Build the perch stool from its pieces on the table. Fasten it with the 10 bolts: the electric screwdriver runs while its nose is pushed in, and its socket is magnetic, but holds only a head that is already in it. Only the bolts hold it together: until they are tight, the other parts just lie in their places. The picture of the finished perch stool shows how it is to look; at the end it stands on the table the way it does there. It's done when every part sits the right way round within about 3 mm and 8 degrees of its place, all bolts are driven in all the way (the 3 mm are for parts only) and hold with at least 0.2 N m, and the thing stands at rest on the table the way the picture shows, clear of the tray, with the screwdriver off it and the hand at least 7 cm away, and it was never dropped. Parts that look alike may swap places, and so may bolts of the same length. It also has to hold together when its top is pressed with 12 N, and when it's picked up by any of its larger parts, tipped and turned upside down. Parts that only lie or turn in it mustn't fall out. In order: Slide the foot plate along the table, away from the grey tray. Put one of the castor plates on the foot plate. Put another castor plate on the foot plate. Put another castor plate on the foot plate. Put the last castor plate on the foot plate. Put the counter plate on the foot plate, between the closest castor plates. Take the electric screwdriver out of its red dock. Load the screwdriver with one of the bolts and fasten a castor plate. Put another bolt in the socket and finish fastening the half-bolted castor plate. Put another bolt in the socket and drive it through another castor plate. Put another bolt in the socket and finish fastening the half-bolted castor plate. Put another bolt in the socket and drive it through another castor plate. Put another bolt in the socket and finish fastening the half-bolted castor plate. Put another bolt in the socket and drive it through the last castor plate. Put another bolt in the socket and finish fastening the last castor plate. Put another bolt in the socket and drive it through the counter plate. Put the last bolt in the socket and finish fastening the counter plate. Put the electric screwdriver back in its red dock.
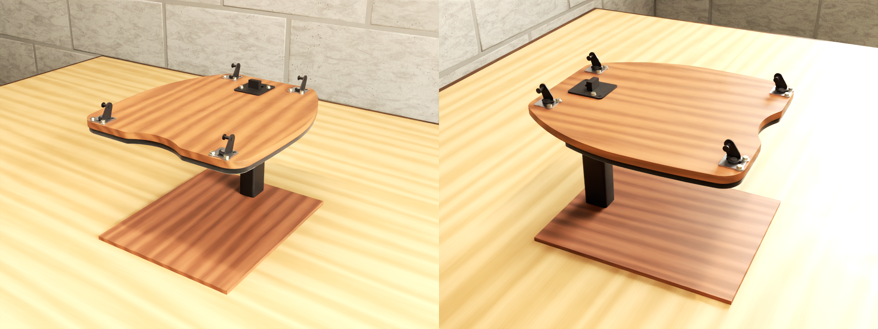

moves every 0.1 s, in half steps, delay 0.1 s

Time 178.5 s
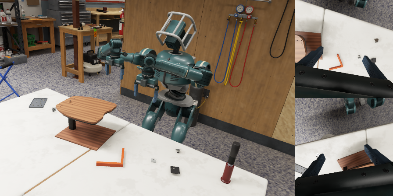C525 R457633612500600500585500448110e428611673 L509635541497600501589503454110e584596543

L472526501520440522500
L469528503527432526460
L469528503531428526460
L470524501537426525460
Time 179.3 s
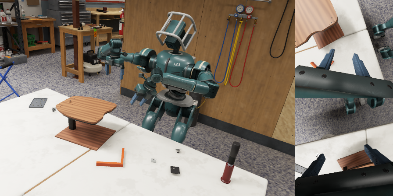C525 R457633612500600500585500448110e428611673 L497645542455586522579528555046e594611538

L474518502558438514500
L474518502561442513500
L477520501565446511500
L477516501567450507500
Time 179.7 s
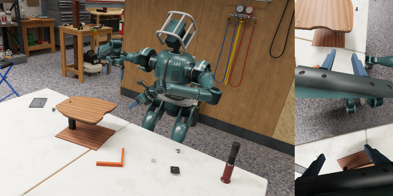C525 R457633612500600500585500448110e428610674 L491649543435569531544502590044e600619538

L477516501571452505500
L478514499575456505500
L478516499578462504500
L477514501578466504500
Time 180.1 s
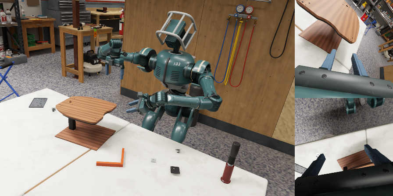C525 R457633612500600500585500448110e428610674 L486652542421548538514454588044e603630539

L476514503580472503500
L475516500581476502500
L471518498582482500500
L470516500576488499500
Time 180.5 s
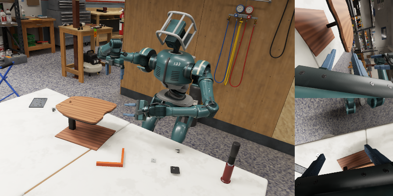C525 R457633612500600500585500448110e428610674 L481655542412523542501413549044e602642542

L471514502568492501500
L469512506555494501500
L469512510538496501500
L471506511521500500500
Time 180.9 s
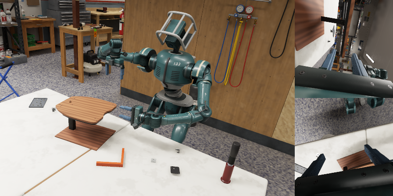C525 R457633612500600500585500448110e428610674 L475658543410503543499400505044e595652547

L476502510
L487500507
hold
hold
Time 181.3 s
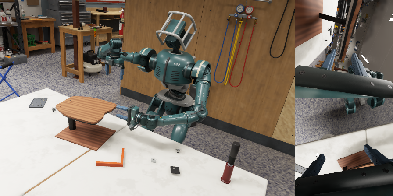C525 R457633612500600500585500448110e428610674 L471659545410500543500400499044e590654549

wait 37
L498500499
L492500502
L484500507
L477500512
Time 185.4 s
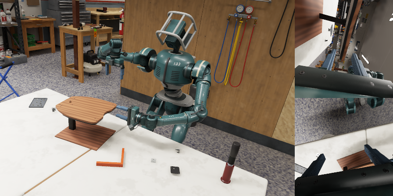C525 R457633612500600500585500448110e428610674 L470659545410500543500400500044e590654549

L472500514
L472500514
L475500511
L482500508
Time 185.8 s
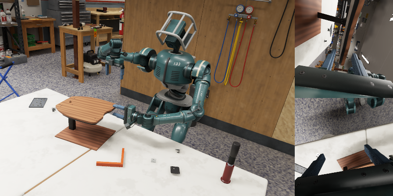C525 R457633612500600500585500448110e428610674 L465659547410500543500400500044e585654550

L487502507
hold
hold
hold
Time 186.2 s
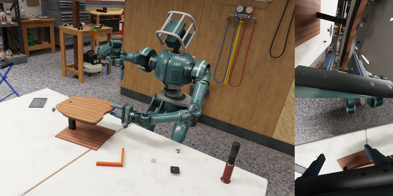C525 R457633612500600500585500448110e428610674 L462659549410500543500400500044e582654551

L500500500500498500463
hold
L500500500500500500500
hold
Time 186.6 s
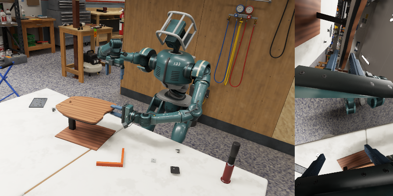C525 R457633612500600500585500448110e428610674 L462659549410500543500400500027e583654551

hold
hold
hold
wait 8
L506502501e509498491
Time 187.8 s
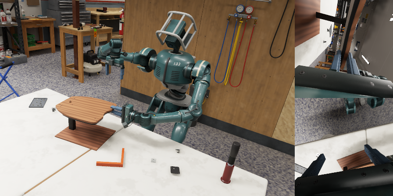C525 R458633612500600500585500448110e428610674 L462659549410500543500400500017e582654551

L515502502
L532502504
L548504504
L555504503
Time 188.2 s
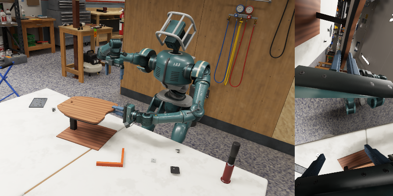C525 R457633612500600500585500448110e428611673 L465659549409500542500400500017e586654550

L558502503
L561502502
L559500501
L555500501
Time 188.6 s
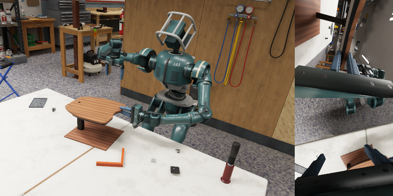C525 R457633612500600500585500448110e428611673 L476659550410500543500400500017e597655548

L549500502
L546500503
L539500503
L533500502
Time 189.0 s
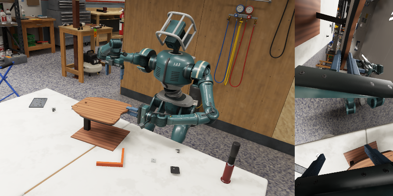C525 R457633612500600500585500448110e428611673 L485659550409500542500400500017e607655548

L526500503
L518500501
L509500500500500500527
hold
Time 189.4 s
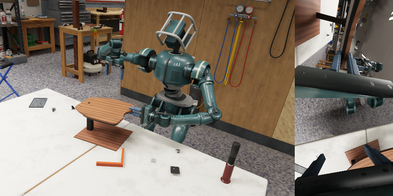C525 R457633612500600500585500448110e428611673 L489659551410500543500400500017e611655548

hold
hold
hold
hold
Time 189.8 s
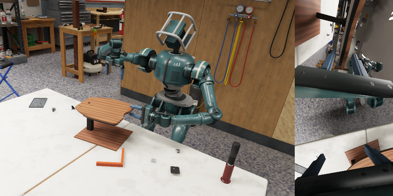C525 R457633612500600500585500448110e428611673 L489659551409500543500400500044e612655548

hold
L508500498
L517498494
L528500486
L535500483
L535502483
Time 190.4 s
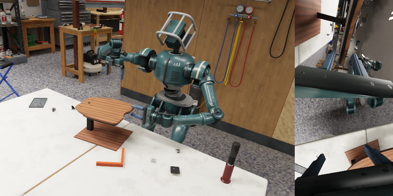C525 R457633612500600500585500448110e428611673 L493658549410500543500400500044e614654549

L531500485
L526500487
L519500490
L510500494
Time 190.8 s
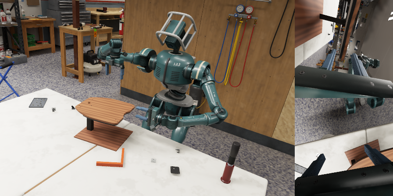C525 R457633612500600500585500448110e428611673 L499659546409501542499400500044e620654549

L504500497
hold
hold
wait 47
R500496500 L500496500
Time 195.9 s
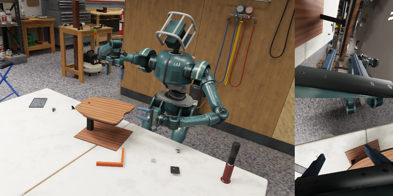C525 R457633612500600500585500448110e428611673 L501659545410500543500400500044e621653549

R500484500e500486500 L500486500e498484499
R500470500e500470500 L500470500e498468499
R500458500e499454502 L500456500e500454500
R500448500e499446502 L500448500e500446500
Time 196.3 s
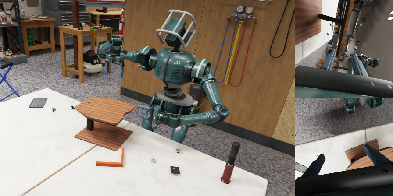C525 R457628612500600500585500448110e428608673 L501654545410500543500400500044e621650549

R500440500e500438500 L500440500e500438500
R500432500e500432500 L500432500e499430502
R500432500e500430500 L500432500e497428505
R500432500e498432499 L500432500e495428509
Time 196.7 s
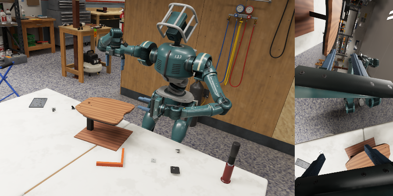C525 R457615612500600500585500448110e429595673 L501641545410500543500400500044e621638548

R500436500e498434499 L500436500e496430511
R500446500e496444500 L502446501e494436515
R500456500e496454500 L500454500e493446517
R500466500e496464500 L500466500e492458518
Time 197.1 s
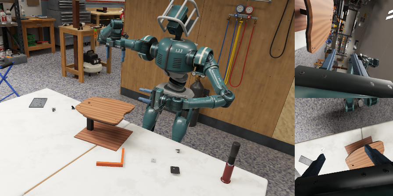C525 R457602612500600500585500448110e429582673 L501628545410500543500400500044e622625547

R500480500 L500482500e492474518
R500494500e496492500 Le494486515
hold
hold
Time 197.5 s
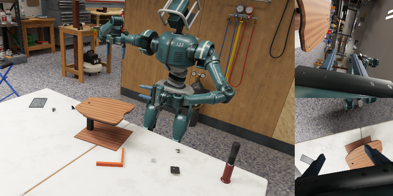C525 R458599612500600500585500448110e429576674 L501625545410500543500400500044e621620549

hold
hold
hold
hold
hold
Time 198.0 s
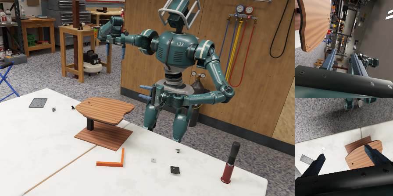C525 R457599612500600500585500448110e428577673 L501625545410500543500400500044e621620549

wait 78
B504498500
B513493500
B526487501
B538481501
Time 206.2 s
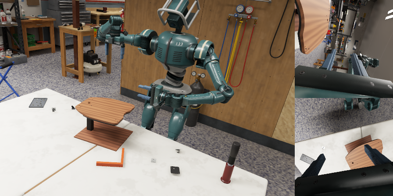C525 R455598611500600500585500448110e427577672 L498624544409500543500400500044e619619548

B548476501
B554473501
B556472501
B555472501
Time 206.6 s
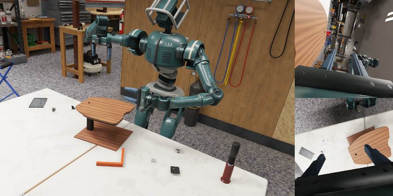C525 R435599598500600500585500448110e409577661 L479625531409500542500400500044e602619537

B550475501
B541479501
B530485500
B518491500
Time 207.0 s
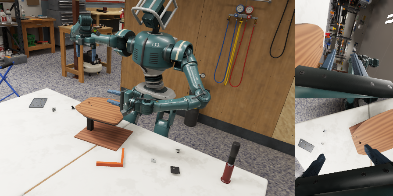C525 R416599585500600500586500448110e389577648 L460625519409500542499400500044e582619525

hold
hold
hold
hold
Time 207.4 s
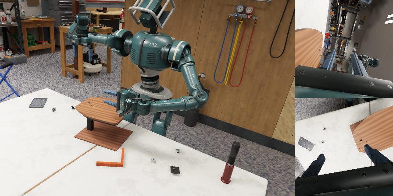C525 R414599584500600500586500448110e384577645 L458625518409500542500400500044e577619522

L498502499
hold
hold
hold
hold
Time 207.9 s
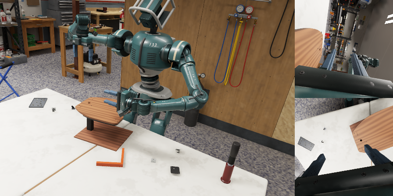C525 R414599584500600500586500448110e384577645 L457625518409500542500400500044e577620522

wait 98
R500500500500500500460
R494510503500508500460
R484526507500520500460e500498530
R470546513500534500460
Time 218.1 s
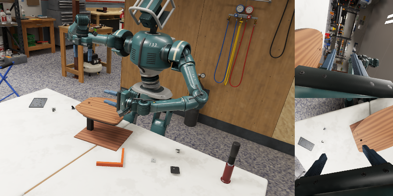C525 R413599584500600500584500447095e384577646 L457625518409500542500400500044e577620522

R456560517500546500460
R450576520500556500467
R452582521500562500500
R452586521500564500500
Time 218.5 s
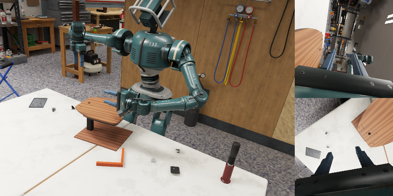C525 R405612587500600500564500423059e385580656 L457625518409500542500400500044e577619522

R449588522500566500500
R447588521500566500500
R447592521500568500500
R448594519499566502500
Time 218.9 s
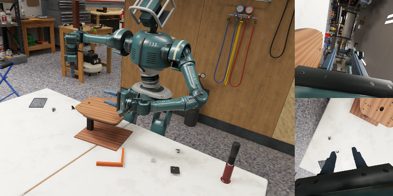C525 R395630592501600500521500402044e387584666 L457625518409500542500400500044e577619522

R451592518499564502500
R448588519500566500500
R444584519500566500500
R443584521500566500500
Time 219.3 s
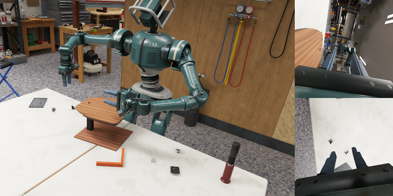C525 R384649596501600500473500404044e388587670 L457625518409500542500400500044e577619522

R442584523499566502500
R444586522499564502500
R443590521499564502500
R447586521500562500500
